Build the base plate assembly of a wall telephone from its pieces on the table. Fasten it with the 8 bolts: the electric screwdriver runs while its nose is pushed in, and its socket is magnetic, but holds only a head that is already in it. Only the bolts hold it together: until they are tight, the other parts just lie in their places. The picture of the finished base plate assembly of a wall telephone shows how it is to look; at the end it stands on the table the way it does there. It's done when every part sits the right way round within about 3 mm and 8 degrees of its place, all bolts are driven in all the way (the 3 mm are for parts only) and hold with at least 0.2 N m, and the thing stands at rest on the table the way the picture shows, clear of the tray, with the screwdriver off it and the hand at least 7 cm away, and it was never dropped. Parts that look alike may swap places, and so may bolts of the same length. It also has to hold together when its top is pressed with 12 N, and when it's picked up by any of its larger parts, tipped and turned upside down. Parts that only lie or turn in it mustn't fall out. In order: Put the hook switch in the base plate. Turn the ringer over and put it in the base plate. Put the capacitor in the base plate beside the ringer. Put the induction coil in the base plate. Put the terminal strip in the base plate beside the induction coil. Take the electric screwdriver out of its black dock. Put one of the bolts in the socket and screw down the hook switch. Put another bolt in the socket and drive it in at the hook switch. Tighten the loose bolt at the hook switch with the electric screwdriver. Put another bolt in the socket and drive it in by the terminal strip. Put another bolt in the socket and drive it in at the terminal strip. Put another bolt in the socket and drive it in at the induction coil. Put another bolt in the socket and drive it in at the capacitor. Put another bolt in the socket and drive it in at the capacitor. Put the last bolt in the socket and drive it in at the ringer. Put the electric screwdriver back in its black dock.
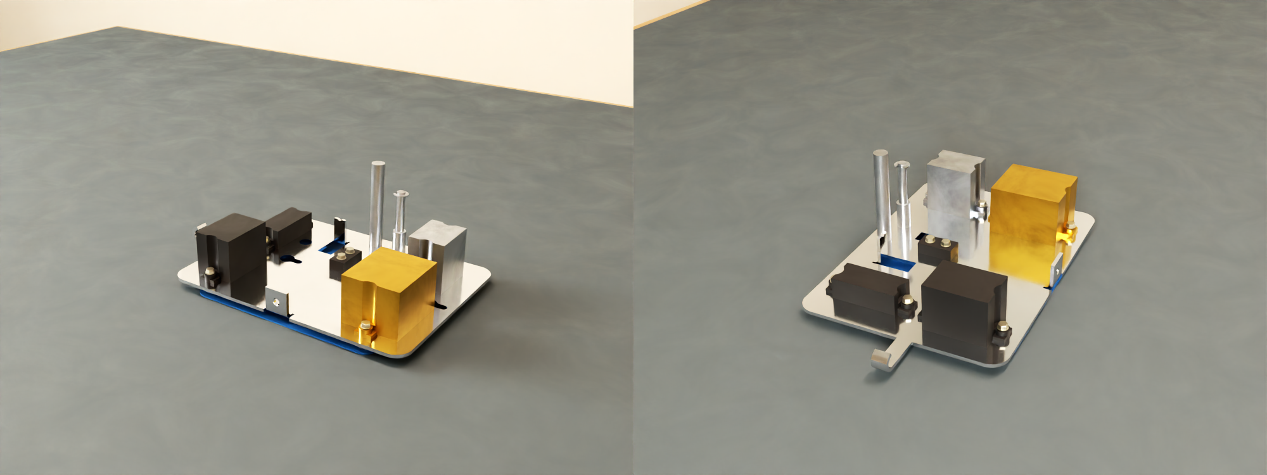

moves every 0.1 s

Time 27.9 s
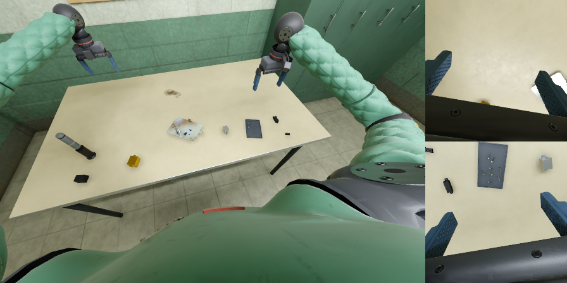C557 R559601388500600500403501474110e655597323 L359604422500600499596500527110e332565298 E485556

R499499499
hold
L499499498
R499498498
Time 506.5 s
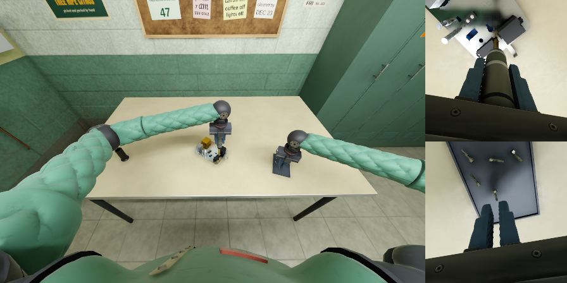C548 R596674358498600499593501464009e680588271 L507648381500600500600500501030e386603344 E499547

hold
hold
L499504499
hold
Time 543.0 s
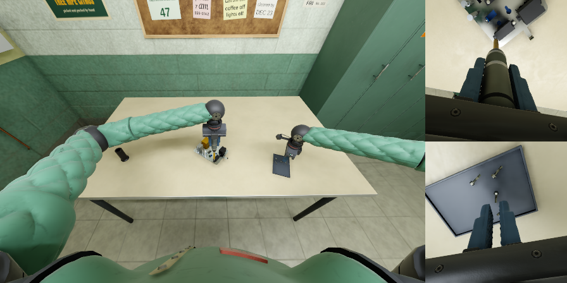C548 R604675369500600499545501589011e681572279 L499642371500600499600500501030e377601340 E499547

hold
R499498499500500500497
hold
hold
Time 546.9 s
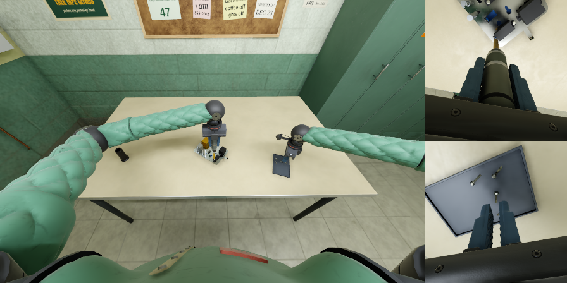C548 R604674369500600499545501589010e681572279 L499642371500600499600500501030e377601340 E499547

L500503498
L500502499
L499502499
L499502499
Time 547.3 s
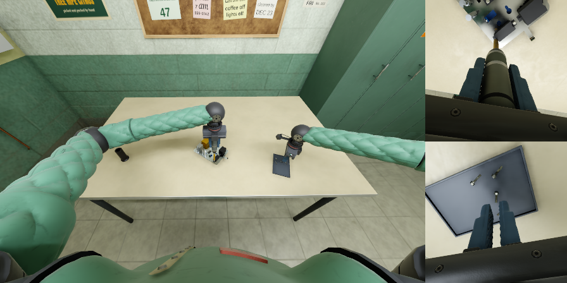C548 R604674369500600499545501589010e681572279 L499644370500600499600500501030e377602339 E499547

L499501499
L499501499
L499500499
L500501499
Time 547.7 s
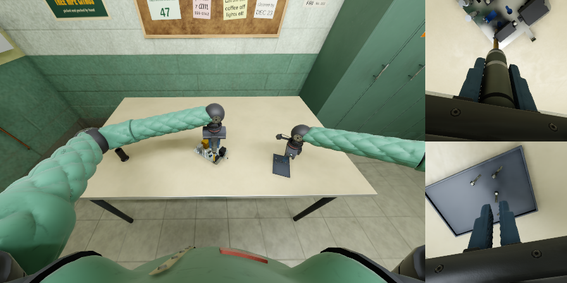C548 R604674369500600499545501589010e681572279 L499646370500600499600500501030e377603339 E499547

L500501499
L500501499
hold
L499500499
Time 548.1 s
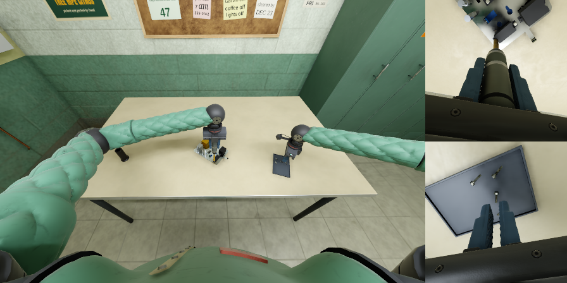C548 R604674369500600499545501589010e681572279 L499647371500600499600500501030e378603339 E499547

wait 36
L499499499
L499498499
L499497499
hold
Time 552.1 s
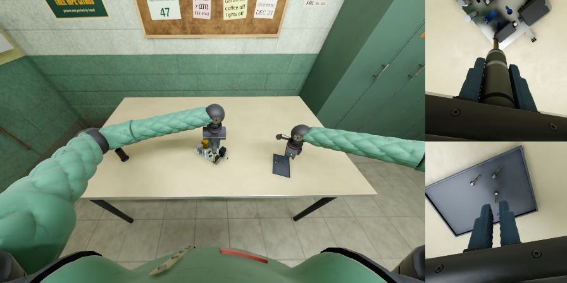C548 R604674369500600499545501589010e681572279 L499647370500600499600500501030e377603339 E499547

L500498498
L500499499
L499500499
hold
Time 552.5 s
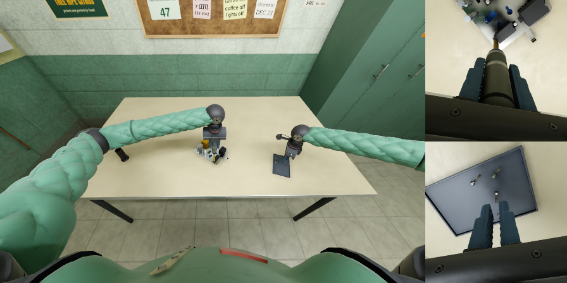C548 R604674369500600499545501589010e681572279 L499647371500600500600500501030e378603339 E499547

hold
hold
hold
hold
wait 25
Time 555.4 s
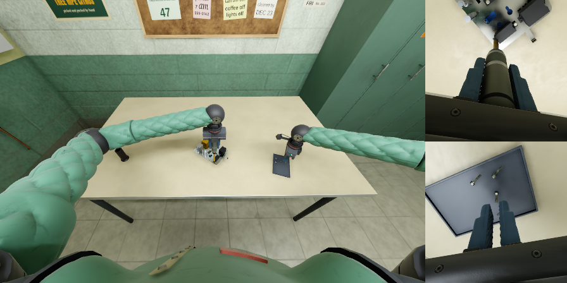C548 R604674369500600499545501589010e681572279 L499647371500600500600500501030e377603339 E499547

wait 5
L499500499
L499501499
L499502499
L499503499
hold
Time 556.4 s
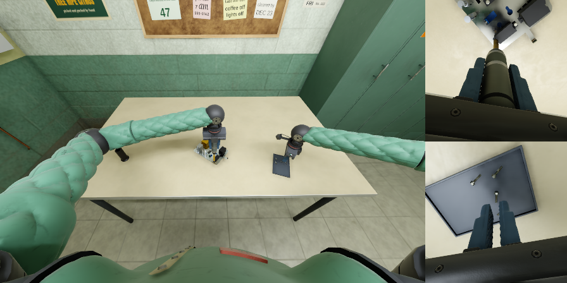C548 R604674369500600499545501589010e681572280 L499647371500600500600500501030e377604339 E499547

L500502499
L500502499
L499503499
hold
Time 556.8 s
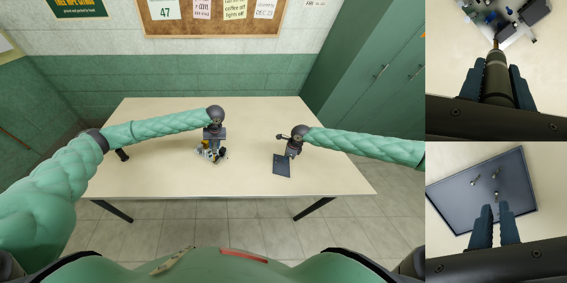C548 R604675369500600499545501589010e681572280 L499648371500600499600500501030e378604339 E499547

hold
hold
L500503499
hold
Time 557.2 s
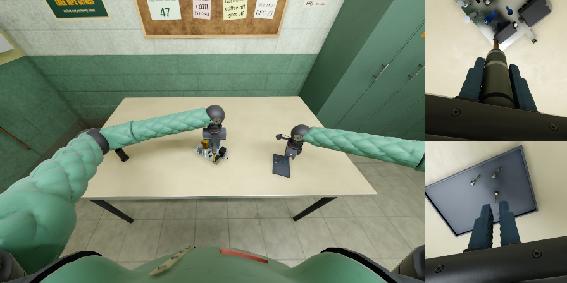C548 R604674369500600499545501589010e681572280 L499648371500600499600500501030e378604339 E499547

L499503499
hold
L499503499
hold
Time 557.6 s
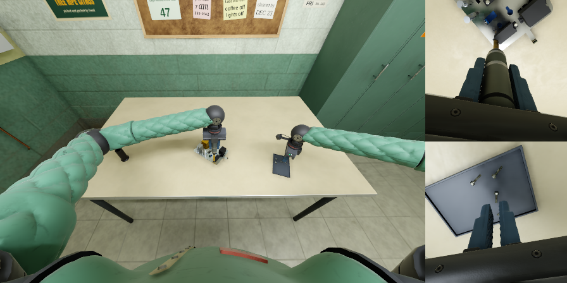C548 R604674369500600499545501589010e681572280 L499648371500600499600500501030e378604339 E499547

hold
L499503499
hold
hold
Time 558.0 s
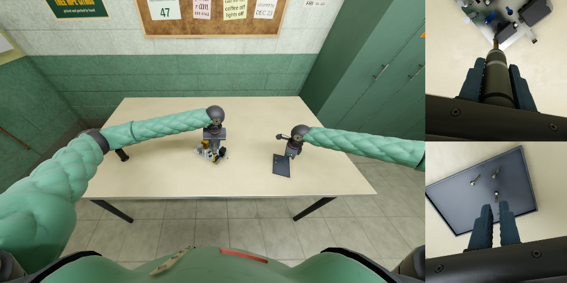C548 R604674369500600499545501589010e681572280 L499648371500600499600500501030e378604339 E499547

L499503499
hold
hold
L499503499
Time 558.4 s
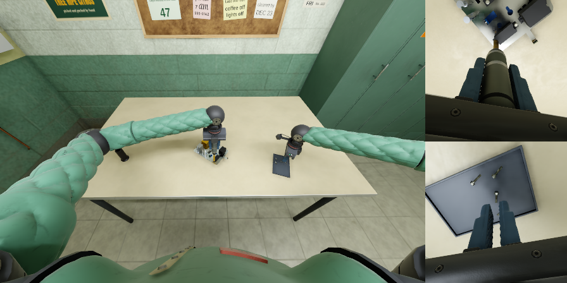C548 R604674369500600499545501589010e681572280 L499649371500600499600500501030e378604339 E499547

hold
L499503499
hold
L499503499
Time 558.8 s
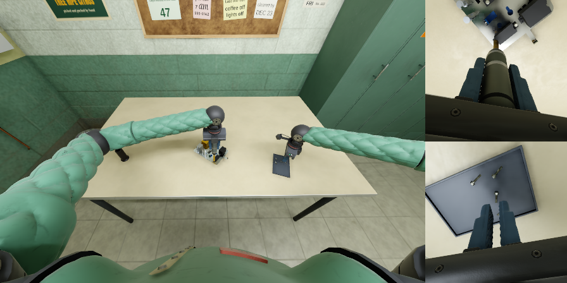C548 R604674369500600499545501589010e681572280 L499649371500600499600500501030e377604339 E499547

hold
L499504499
hold
L499503499
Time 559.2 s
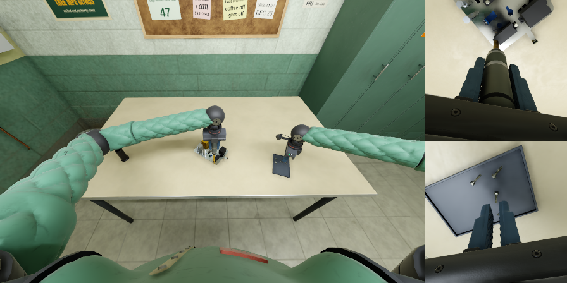C548 R604674369500600499545501589010e681572280 L499649371500600499600500501030e378604339 E499547

hold
hold
L499503499
hold
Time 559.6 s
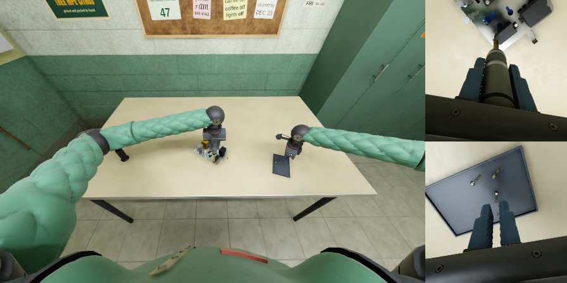C548 R604674369500600499545501589010e681572280 L499649371500600499600500501030e378605339 E499547

L499503499
hold
L499503499
hold
